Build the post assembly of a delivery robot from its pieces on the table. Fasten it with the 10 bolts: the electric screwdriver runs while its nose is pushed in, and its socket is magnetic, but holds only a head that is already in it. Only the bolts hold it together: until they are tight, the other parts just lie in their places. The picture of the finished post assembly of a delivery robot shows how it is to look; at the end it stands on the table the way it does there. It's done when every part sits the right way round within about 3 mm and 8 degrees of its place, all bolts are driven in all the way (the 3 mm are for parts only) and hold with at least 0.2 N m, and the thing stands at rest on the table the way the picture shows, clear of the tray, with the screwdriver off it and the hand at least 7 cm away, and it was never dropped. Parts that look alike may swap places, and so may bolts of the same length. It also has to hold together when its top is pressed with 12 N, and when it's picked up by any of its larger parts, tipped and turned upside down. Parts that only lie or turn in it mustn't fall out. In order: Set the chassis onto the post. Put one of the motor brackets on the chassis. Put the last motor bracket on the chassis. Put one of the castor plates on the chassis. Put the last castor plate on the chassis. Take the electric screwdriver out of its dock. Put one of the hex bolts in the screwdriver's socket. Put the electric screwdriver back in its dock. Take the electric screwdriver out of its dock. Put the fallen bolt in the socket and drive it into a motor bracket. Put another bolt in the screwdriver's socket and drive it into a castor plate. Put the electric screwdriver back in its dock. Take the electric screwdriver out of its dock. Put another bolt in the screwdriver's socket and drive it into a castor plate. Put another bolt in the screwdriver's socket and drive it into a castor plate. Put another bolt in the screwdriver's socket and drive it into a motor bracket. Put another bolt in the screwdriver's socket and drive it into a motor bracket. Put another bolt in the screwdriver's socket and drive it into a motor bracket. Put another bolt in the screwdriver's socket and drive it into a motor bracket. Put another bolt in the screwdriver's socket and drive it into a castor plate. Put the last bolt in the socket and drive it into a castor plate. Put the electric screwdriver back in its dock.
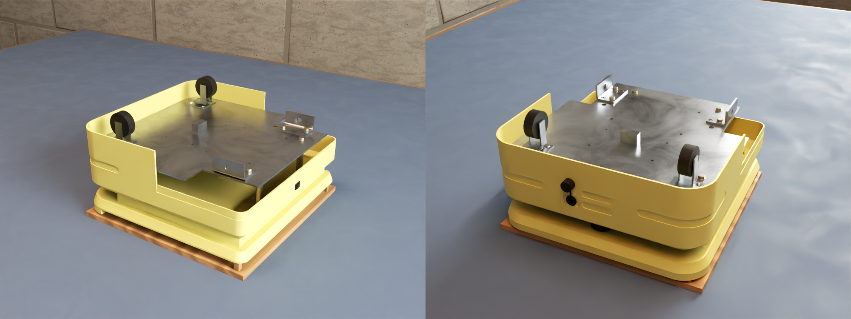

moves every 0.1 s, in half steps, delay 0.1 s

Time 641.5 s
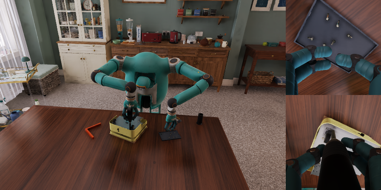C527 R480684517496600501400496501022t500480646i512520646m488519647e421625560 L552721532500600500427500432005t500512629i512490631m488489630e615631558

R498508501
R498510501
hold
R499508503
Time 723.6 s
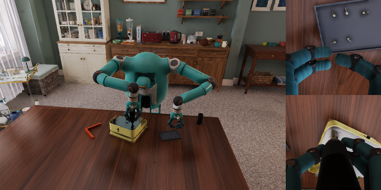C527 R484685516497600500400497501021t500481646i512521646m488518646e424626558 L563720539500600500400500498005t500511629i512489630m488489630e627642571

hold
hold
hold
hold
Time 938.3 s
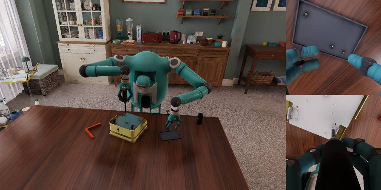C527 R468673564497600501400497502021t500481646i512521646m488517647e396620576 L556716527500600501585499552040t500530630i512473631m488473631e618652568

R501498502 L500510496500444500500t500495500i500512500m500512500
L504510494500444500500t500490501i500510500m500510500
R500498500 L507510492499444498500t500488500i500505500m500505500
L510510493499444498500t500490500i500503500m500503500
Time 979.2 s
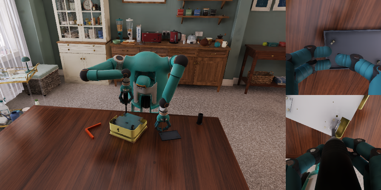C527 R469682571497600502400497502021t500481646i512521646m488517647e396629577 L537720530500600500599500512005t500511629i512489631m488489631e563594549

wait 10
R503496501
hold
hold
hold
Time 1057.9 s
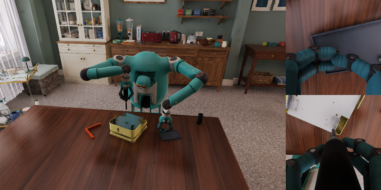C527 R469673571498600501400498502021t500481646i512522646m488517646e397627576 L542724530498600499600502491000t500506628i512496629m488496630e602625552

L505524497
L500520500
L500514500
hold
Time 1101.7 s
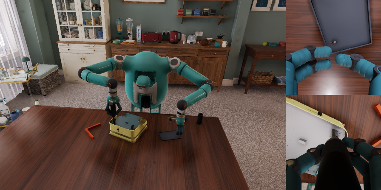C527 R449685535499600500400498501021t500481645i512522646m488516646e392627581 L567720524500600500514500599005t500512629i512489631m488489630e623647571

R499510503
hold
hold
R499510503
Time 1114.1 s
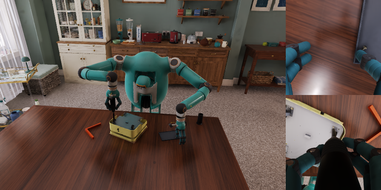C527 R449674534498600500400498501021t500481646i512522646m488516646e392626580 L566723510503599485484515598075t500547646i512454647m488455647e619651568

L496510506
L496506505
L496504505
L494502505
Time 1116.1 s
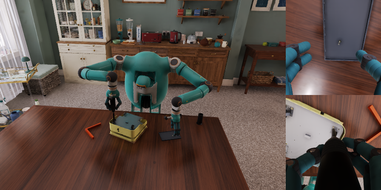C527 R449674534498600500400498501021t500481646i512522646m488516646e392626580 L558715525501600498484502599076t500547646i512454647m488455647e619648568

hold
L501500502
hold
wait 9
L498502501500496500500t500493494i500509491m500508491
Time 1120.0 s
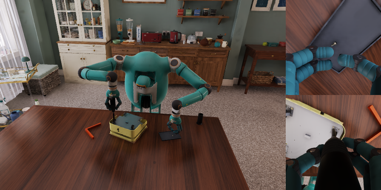C527 R449674534498600500400498501021t500481646i512522646m488516646e392626580 L559723529500600501426500567006t500515628i512492629m488491630e620655571

L502530499
L499518498
L500512500
L500508500
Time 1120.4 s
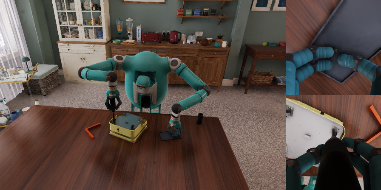C527 R449674534498600500400498501021t500481646i512522646m488516646e392626580 L559730529500600501428500569006t500515628i512492629m488491630e619658572

hold
hold
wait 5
L501500502
hold
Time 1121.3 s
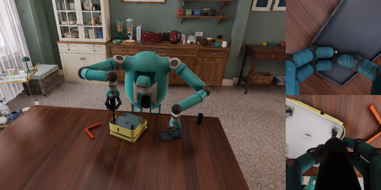C527 R449674534498600500400498501021t500481646i512522646m488516646e392626580 L559731529500600501428500569006t500515628i512492629m488491630e618659572

L501502502
hold
L500502500
hold
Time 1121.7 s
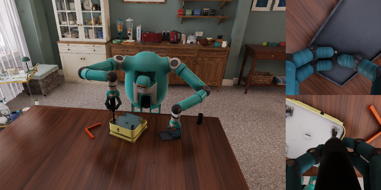C527 R449674534498600500400498501021t500481646i512522646m488516646e392626580 L560731529500600501428500569006t500515628i512492629m488491630e619659572

L500502500
Li500502500m500505500
hold
Li500502500
Lt500499500i500502500m500503500
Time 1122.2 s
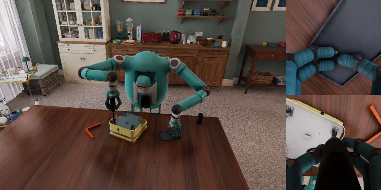C527 R449674534498600500400498501021t500481646i512522646m488516646e392626580 L560732529500600501428500569003t500515628i512494629m488495629e618659572

L500502500t500498500
Li500502500
Lt500498500
Li500502500
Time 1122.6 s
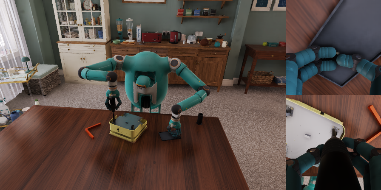C527 R449674534498600500400498501021t500481646i512522646m488516646e392626580 L560732529500600501428500569000t500513628i512496629m488498629e618659572

L500500500
Lt500499500
hold
Lt500499500
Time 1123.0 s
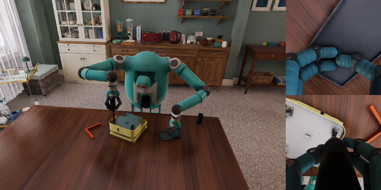C527 R449674534498600500400498501021t500481646i512522646m488516646e392626580 L559732529500600501428500569000t500512628i512497629m488498629e618659572

hold
L500502500
hold
hold
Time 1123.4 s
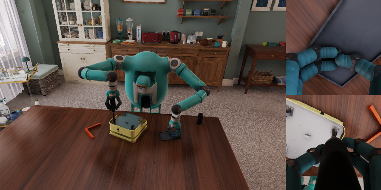C527 R449674534498600500400498501021t500481646i512522646m488516646e392626580 L560732529500600501428500569000t500511628i512497629m488498629e618659572

hold
hold
hold
Lt500499500i500501500m500501500
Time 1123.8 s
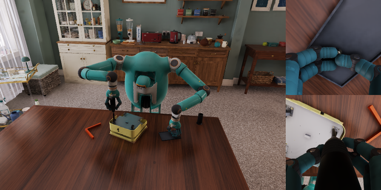C527 R449674534498600500400498501021t500481646i512522646m488516646e392626580 L560732529500600501428500569000t500511628i512497629m488498629e618659572

L500498500t500496498i500504499m500503499
L501496502t500493496i500506497m500505497
L502488499t500493496m500505497
L502482499t500496498i500504498m500506498
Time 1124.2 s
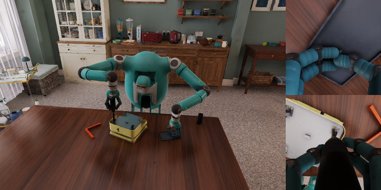C527 R449674534498600500400498501021t500481646i512522646m488516646e392626580 L560731529500600501428500569000t500509627i512499629m488500628e619659572

L500474500t500497499i500502499m500501500
L500470500t500496499
L500474500t500498499i500503499m500503499
L500484500t500500501i500501500m500502500
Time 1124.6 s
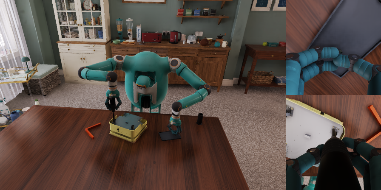C527 R449674534498600500400498501021t500481646i512522646m488516646e392626580 L560725529500600500428500569000t500508628i512499629m488500629e620656572

Rm500481492 L500492500
Ri500470486 Lt500499500i500502500
hold
hold
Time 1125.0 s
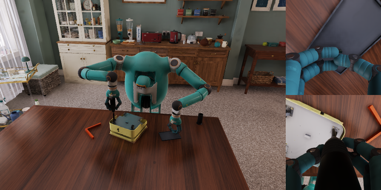C527 R449674534498600500400498501021t500481646i512522646m488516646e392626580 L560724529500600501428500569000t500509629i512500630m488501630e620655572

Lt500498499
hold
Li500502499
hold
hold
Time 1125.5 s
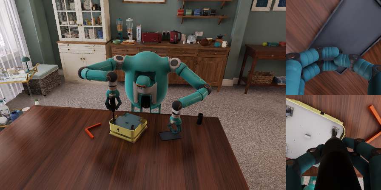C527 R449674534498600500400498501021t500481646i512522646m488516646e392626580 L560724529500600501428500569000t500509629i512500630m488501630e620655572

L504504503
L508508503
L506518504
L502526504499500498500
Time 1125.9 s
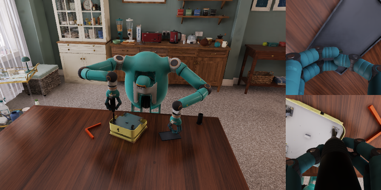C527 R449674534498600500400498501021t500481646i512522646m488516646e392626580 L560725529500600501428500569000t500509629i512500630m488501630e620655572

L501526502
L502520499
L500512500
L497506499
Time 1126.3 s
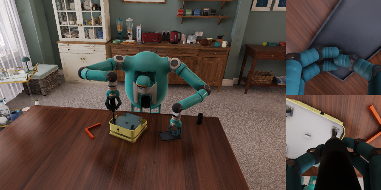C527 R449674534498600500400498501021t500481646i512522646m488516646e392626580 L561730529501600500428500569000t500509629i512500630m488501630e620658573

hold
L500500500
hold
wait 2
Lt500499499i500500499m500500499
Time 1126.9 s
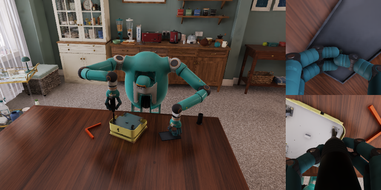C527 R449674534498600500400498501021t500481646i512522646m488516646e392626580 L561731529501600500428500569000t500509629i512500630m488501630e619658573

Lt500502500i500494500m500493500
Lt500504501i500488501m500488501
Lt500505501i500488501m500488501
hold
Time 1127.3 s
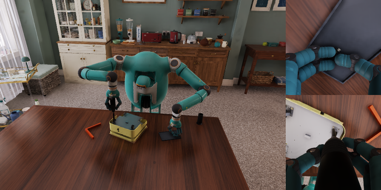C527 R449674534498600500400498501021t500481646i512522646m488516646e392626580 L561731529501600500428500569002t500512629i512492630m488493630e619658573

hold
hold
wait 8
L500496500t500498500i500501500m500501500
L501488502t500495498i500504498m500503498
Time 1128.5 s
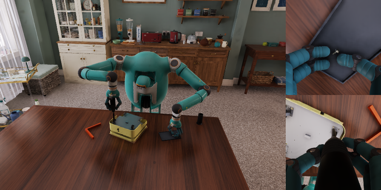C527 R449674534498600500400498501021t500481646i512522646m488516646e392626580 L561730529501600500428500569010t500514629i512487631m488487631e619658573

L501474502t500492496i500506497m500506497
L500460500t500491495i500507496m500507496
L500458500t500494497i500505498m500505498
L501470502t500505504i500497503m500497503
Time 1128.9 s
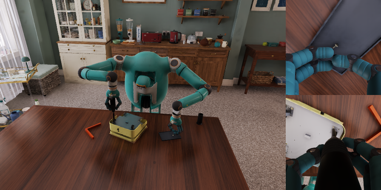C527 R449674534498600500400498501021t500481646i512522646m488516646e392626580 L561724529501600500428501569000t500505625i512493628m488493627e620656572

L500482500i500496503
L500492500
hold
Lt500501500
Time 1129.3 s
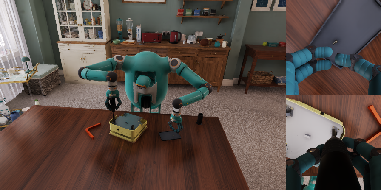C527 R449674534498600500400498501021t500481646i512522646m488516646e392626580 L561720530501600500428500569005t500512630i512490630m488490631e621654572

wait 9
L498508501498492501500
L497518504498482501500
L497530504501478502500
L499538503501478502500
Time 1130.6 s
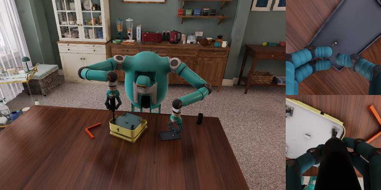C527 R449674534498600500400498501021t500481646i512522646m488516646e392626580 L560722530501600499424501564005t500512629i512490630m488489631e621655573

L499534503500486500500
L501524502
L500516500
L500510500e499498498
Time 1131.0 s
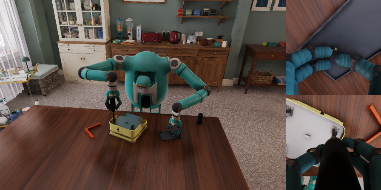C527 R449674534498600500400498501021t500481646i512522646m488516646e392626580 L560729530500600500417500556005t500512629i512490630m488489631e620659574

L500504500
hold
hold
hold
hold
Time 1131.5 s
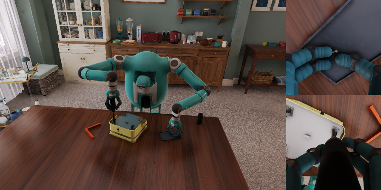C527 R449674534498600500400498501021t500481646i512522646m488516646e392626580 L560731530500600500417500556005t500512629i512490630m488489631e620659574

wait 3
L500502500
hold
L500502500
hold
L500502500
L500502500
L500502500t500499500m500501500
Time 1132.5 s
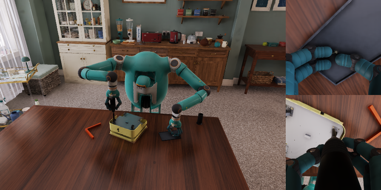C527 R449674534498600500400498501021t500481646i512522646m488516646e392626580 L560731530500600500417500556005t500512629i512490630m488490631e619659574

Lt500495500i500505500m500505500
hold
Lt500496500i500505500m500505500
Lt500500499i500501500m500501500
Lt500498499i500501499m500502499
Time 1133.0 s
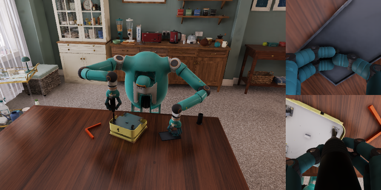C527 R449674534498600500400498501021t500481646i512522646m488516646e392626580 L560731530500600500417500556000t500507629i512495630m488495630e619659574

Li500501499
hold
hold
Ri500470485
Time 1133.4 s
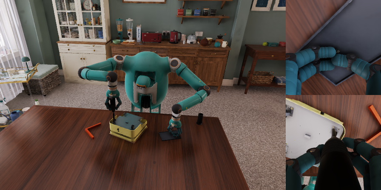C527 R449674534498600500400498501021t500481646i512522646m488516646e392626580 L560731530500600500417500556000t500506628i512495630m488495630e619659574

hold
L500502500
hold
hold
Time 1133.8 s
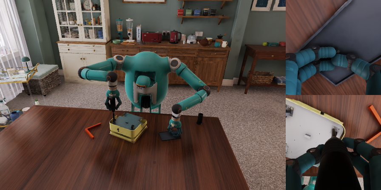C527 R449674534498600500400498501021t500481646i512522646m488516646e392626580 L560732530500600500417500556000t500506628i512495630m488495630e619660574

hold
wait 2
Le485564532
L500500500t500499499i500502500
L504498503
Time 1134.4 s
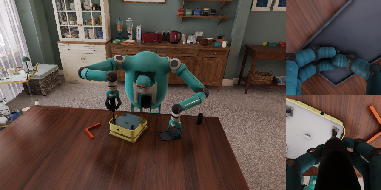C527 R449674534498600500400498501021t500481646i512522646m488516646e392626580 L560732530500600500417499556000t500505628i512495629m488496629e618665576

L502494499i500501500m500501500
L500488500
L500478500t500498499
L500470500
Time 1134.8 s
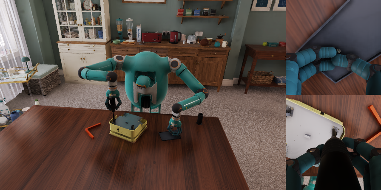C527 R449674534498600500400498501021t500481646i512522646m488516646e392626580 L560730530500600500417500556000t500506628i512496630m488496630e618667578

L500470500
L500478500
L502488499
L500494500
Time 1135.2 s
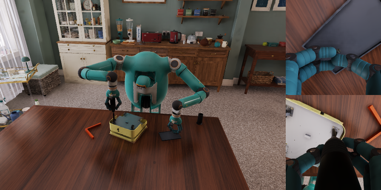C527 R449674534498600500400498501021t500481646i512522646m488516646e392626580 L560724530500600500417500556000t500506628i512496630m488496630e619665577

hold
hold
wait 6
L502506499
L503510496
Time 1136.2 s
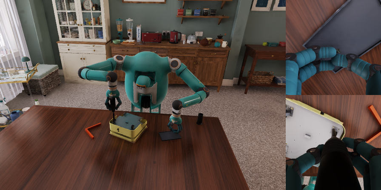C527 R449674534498600500400498501021t500481646i512522646m488516646e392626580 L560724530500600500417500556000t500506628i512496630m488496630e619664577

L503520496
L502526499
L500524500
L500518500
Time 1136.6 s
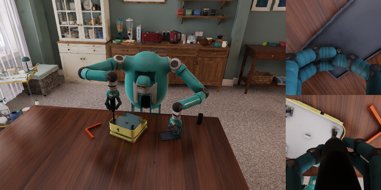C527 R449674534498600500400498501021t500481646i512522646m488516646e392626580 L561729530500600500417500556000t500506628i512496630m488496630e618666577

L500512500
L500506500
L500502500
hold
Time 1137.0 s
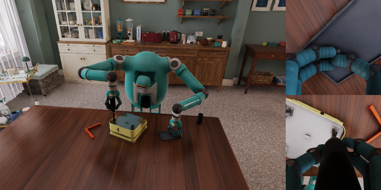C527 R449674534498600500400498501021t500481646i512522646m488516646e392626580 L561731530500600500417500556000t500506628i512496630m488496630e618667578

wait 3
Lt500500499i500499500m500500499
Lt500504500i500496500m500496500
Lt500508501i500492501m500492501
Li500492501m500492501
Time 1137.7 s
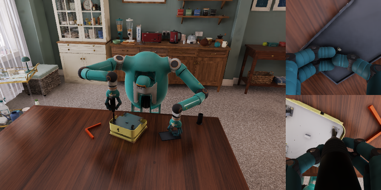C527 R449674534498600500400498501021t500481646i512522646m488516646e392626580 L561731530500600500417500556000t500508628i512494630m488494629e618667578

Lt500505501i500495501
hold
hold
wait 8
L500496500t500498500i500501500m500501500
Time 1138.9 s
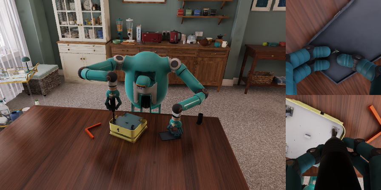C527 R449674534498600500400498501021t500481646i512522646m488516646e392626580 L561731530500600500417500556010t500514629i512487631m488487630e618667578

L500488500t500495498i500503499m500503499
L500474500t500492496i500506497m500506497
L500460500t500491495i500507496m500507496
L500458500t500494497m500505498
